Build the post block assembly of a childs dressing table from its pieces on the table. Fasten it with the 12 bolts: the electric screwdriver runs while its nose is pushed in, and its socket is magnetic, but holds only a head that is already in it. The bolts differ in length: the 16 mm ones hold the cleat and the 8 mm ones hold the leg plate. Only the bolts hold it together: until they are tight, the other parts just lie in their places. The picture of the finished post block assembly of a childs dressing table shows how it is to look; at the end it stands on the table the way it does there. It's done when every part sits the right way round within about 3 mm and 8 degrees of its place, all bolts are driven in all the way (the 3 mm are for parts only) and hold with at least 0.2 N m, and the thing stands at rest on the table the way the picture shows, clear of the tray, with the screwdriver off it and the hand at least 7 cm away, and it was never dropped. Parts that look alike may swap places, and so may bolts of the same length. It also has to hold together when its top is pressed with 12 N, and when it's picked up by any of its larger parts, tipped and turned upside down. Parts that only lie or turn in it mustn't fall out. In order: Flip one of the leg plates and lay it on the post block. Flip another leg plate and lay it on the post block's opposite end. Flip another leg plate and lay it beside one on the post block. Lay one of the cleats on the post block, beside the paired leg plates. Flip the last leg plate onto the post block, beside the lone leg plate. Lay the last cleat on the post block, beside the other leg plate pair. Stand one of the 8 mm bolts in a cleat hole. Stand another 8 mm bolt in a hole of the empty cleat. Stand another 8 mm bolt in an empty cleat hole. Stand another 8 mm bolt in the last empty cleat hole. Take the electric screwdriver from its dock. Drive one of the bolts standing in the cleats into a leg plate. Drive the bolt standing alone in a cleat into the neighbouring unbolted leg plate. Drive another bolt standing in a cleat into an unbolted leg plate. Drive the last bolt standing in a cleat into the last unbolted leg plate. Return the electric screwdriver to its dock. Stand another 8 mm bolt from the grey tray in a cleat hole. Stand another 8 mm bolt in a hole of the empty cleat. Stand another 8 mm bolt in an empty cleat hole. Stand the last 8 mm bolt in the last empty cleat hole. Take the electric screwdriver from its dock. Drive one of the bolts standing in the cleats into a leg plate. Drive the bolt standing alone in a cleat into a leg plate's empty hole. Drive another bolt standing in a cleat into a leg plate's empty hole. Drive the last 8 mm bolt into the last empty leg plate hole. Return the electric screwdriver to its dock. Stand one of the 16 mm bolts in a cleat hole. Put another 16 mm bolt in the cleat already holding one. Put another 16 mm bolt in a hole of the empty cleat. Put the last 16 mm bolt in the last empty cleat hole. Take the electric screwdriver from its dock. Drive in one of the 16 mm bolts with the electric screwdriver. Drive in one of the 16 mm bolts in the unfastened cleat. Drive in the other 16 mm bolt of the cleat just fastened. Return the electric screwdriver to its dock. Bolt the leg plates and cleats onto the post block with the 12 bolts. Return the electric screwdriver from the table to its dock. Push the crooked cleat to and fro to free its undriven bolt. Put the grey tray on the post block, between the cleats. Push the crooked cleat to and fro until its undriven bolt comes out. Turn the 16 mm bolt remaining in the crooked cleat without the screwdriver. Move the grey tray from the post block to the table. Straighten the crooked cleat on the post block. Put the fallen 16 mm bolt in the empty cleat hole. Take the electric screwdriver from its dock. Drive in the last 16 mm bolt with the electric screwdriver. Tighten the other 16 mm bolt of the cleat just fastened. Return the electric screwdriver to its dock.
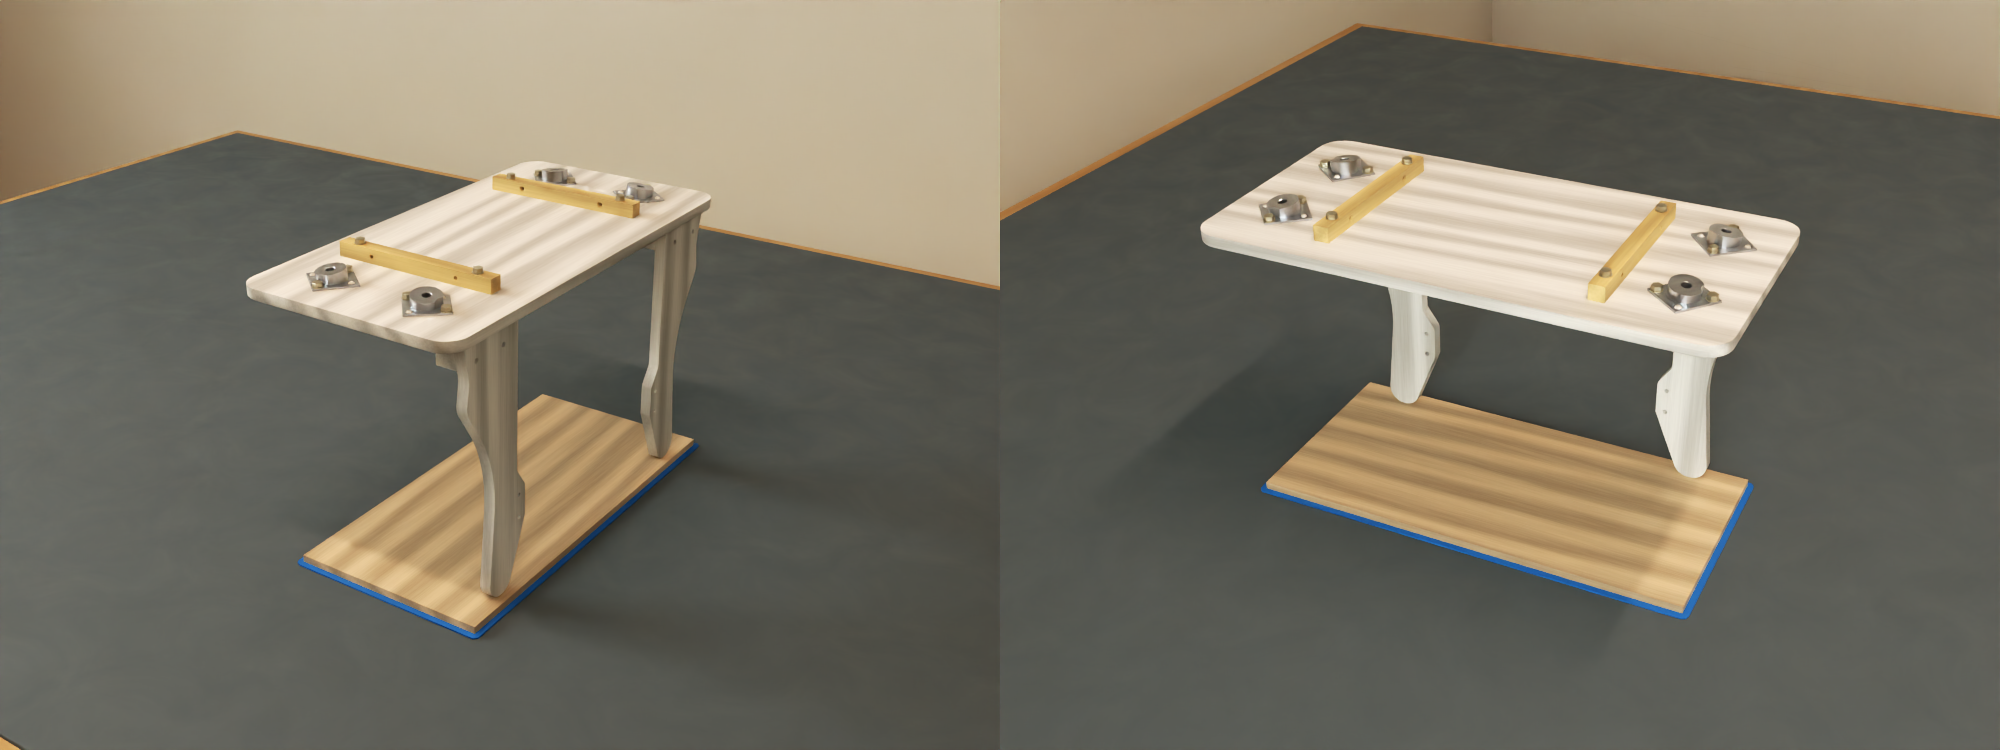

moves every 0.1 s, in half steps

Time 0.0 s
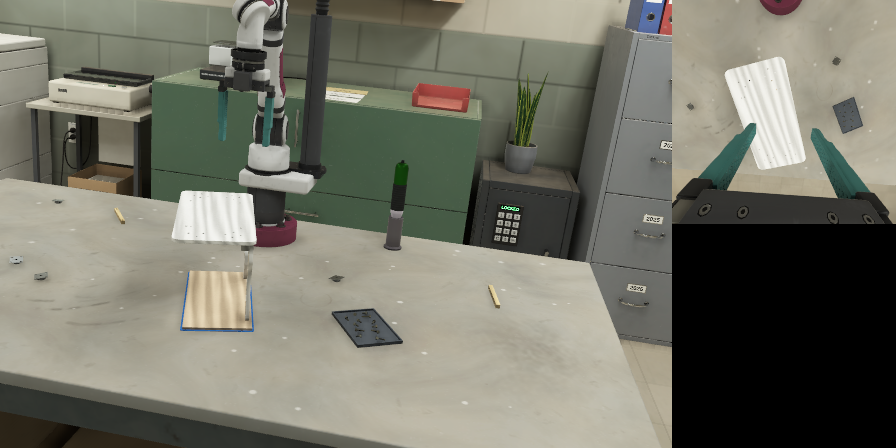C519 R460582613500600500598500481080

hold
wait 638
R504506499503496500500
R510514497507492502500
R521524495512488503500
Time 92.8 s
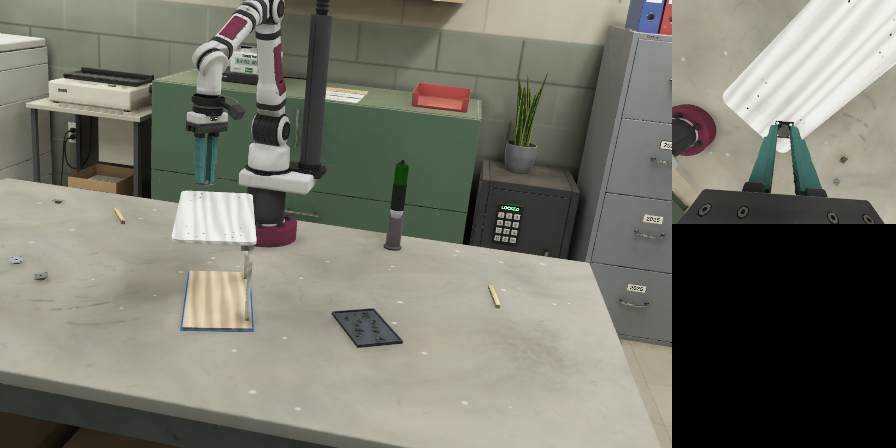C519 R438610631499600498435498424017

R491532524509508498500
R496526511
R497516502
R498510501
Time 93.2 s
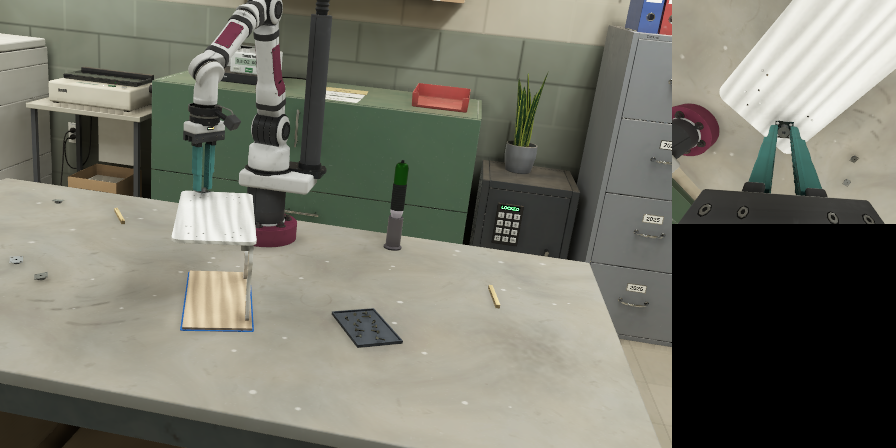C519 R437615633500600501433500426017

hold
hold
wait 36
R497502500
R496506498
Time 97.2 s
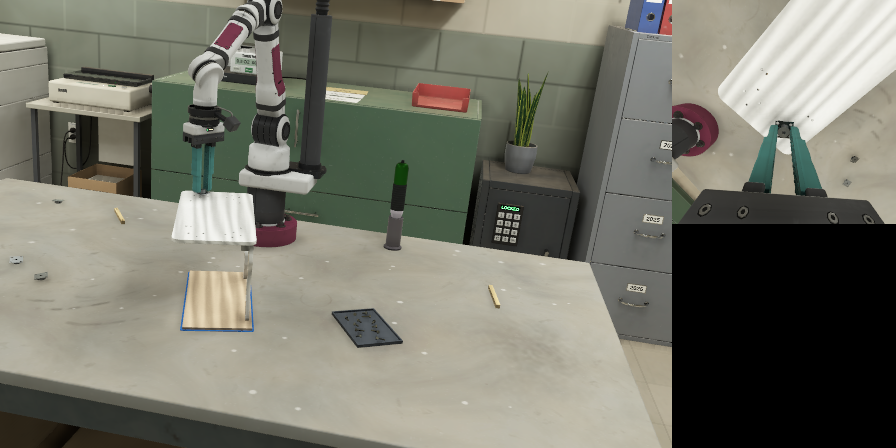C519 R437615633500600501433500426017

R497508500498502501500
R499508498
R499506498
R500506500
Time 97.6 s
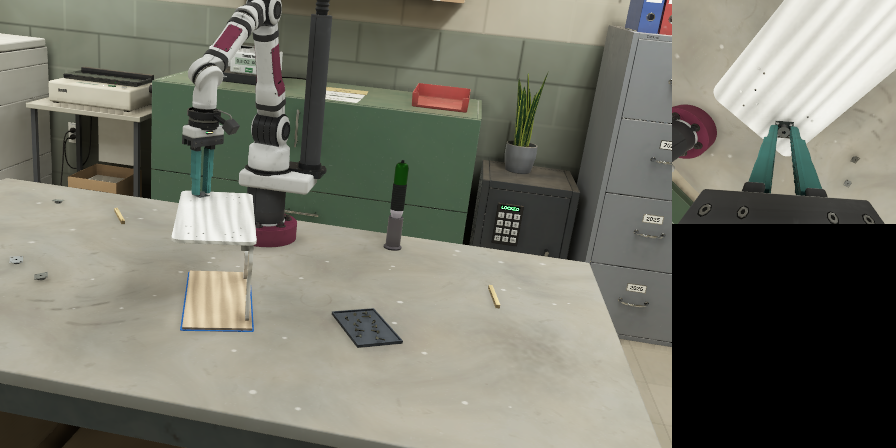C519 R436617633499600500432500426017

hold
R498504501
hold
hold
R498504501500500500500
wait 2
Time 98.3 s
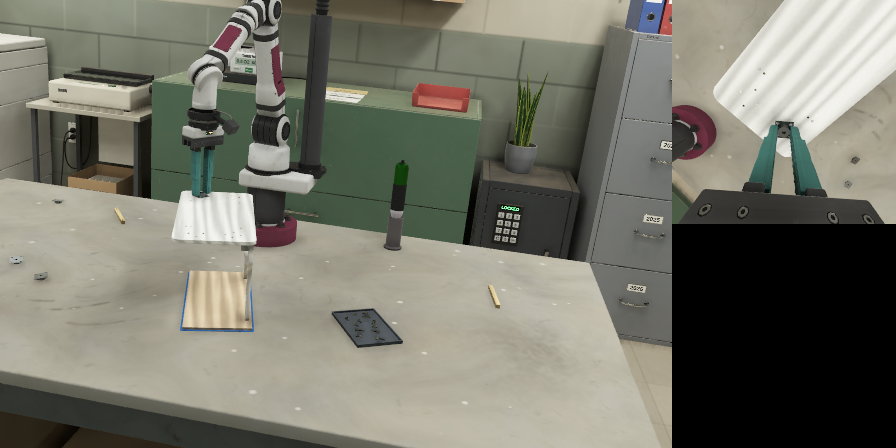C519 R436617633500600500432500426017

hold
hold
hold
R498504501500500500515
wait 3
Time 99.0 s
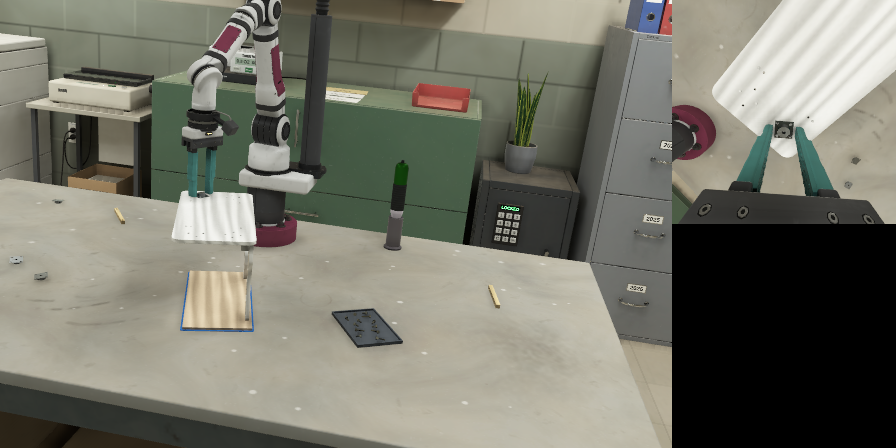C519 R436618633500600500432500426032

hold
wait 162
R502496499
R502488499
R495478496500500503500
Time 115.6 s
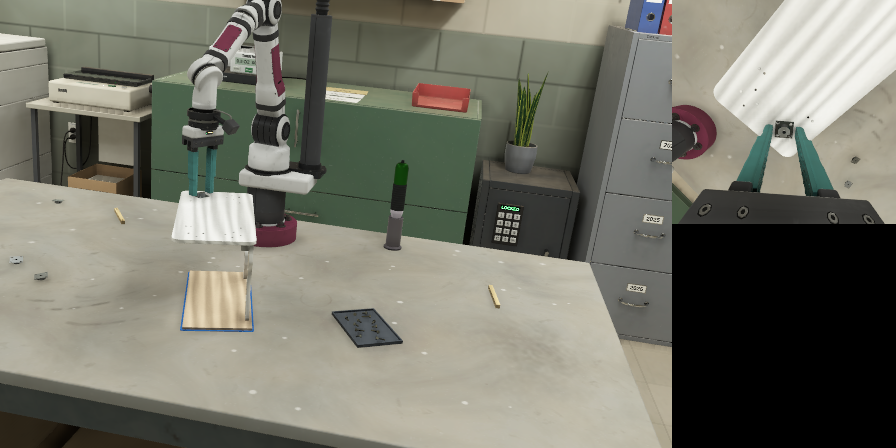C519 R436616633500600500432500426032

R485470496499500506500
R467466492500500513500
R446466491500500520500
R425474493501500529500
